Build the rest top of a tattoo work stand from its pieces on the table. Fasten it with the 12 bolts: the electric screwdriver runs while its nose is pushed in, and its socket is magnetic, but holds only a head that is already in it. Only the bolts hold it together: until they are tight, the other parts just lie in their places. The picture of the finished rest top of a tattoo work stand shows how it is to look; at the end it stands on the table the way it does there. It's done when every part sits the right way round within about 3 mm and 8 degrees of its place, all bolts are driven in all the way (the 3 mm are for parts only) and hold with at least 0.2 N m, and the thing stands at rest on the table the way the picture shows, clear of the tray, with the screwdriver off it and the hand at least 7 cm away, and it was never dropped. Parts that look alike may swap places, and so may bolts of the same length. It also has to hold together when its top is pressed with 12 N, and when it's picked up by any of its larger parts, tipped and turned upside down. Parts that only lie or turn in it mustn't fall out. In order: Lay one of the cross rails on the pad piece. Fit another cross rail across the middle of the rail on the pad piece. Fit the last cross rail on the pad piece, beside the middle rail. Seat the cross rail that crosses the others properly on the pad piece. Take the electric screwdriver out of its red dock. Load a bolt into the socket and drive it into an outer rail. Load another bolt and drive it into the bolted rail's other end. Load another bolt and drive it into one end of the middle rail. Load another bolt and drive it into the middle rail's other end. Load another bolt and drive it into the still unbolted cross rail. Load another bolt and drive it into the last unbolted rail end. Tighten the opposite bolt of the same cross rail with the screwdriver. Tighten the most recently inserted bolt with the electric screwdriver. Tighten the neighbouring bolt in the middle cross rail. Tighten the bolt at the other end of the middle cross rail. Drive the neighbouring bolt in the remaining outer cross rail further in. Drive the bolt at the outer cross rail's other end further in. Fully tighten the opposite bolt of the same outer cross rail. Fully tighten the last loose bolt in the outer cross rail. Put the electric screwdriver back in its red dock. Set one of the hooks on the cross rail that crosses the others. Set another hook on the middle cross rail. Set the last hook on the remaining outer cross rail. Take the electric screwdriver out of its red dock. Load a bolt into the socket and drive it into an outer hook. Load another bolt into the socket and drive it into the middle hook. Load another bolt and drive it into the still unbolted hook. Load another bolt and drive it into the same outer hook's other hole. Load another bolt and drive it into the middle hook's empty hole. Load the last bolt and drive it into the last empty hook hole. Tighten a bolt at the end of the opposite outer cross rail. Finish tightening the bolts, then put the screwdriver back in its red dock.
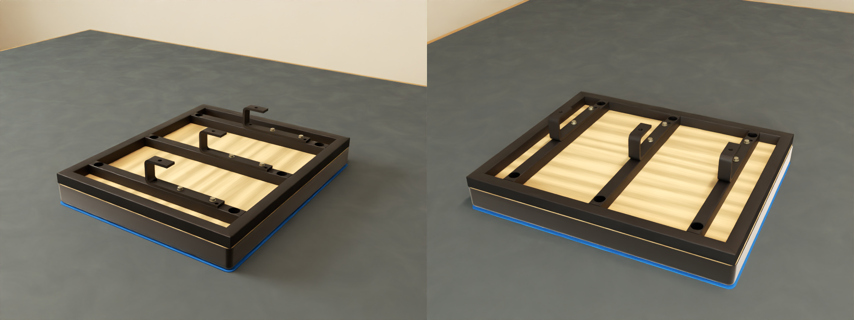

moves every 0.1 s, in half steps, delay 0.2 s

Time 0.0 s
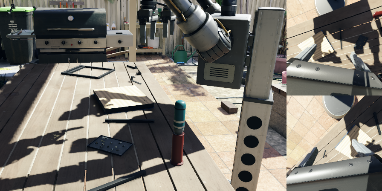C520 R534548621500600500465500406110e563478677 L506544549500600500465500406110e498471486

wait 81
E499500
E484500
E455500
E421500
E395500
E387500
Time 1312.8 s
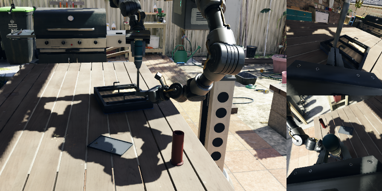C520 R496561550505564423400500493036e464502658 L494606555416521551552500585002e570547480

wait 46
R500498502
R497500506
R493502511
R491504513
R489504515
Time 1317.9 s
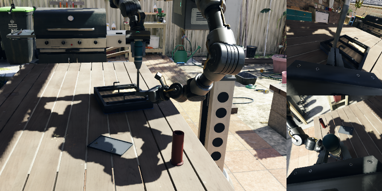C520 R496561550505564423400500493036e464502659 L494606555416521551552500585002e570547480

R493506511
R498508504
R500508500
R500506500
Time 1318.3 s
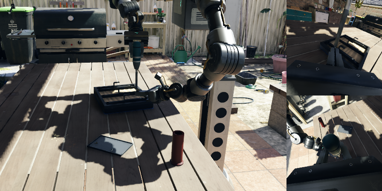C520 R494562553505564423400500493036e464503661 L494606555416521551552500585002e570547480

R500506502 L500498500502502502500
R500508502 L500496502503502506500
L500496502505500510500
R500506500 L500496502507500511508
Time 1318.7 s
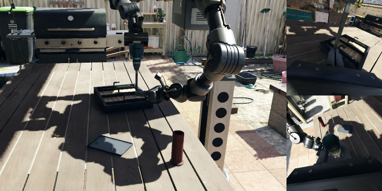C520 R494564552505564423400500493036e464505662 L494607555417521551553500585002e570547480

R500508500 L498496502507500513500
R500512500 L498496502510500515500
L498496502510500515500
L500496502509500513500
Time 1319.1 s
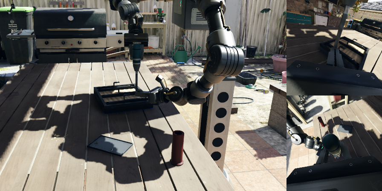C520 R494565552505564423400500493036e464505662 L493607555416513552553500585003e571551482

L500494502505500512500
L500496502505500508500
R500500500500500502500
R500498500
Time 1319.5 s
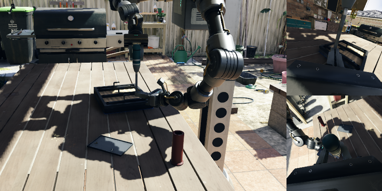C520 R494565552506564424400501493036e464505661 L493607555415504552552500585003e572554485

R500496500
L500496502
hold
R502500500
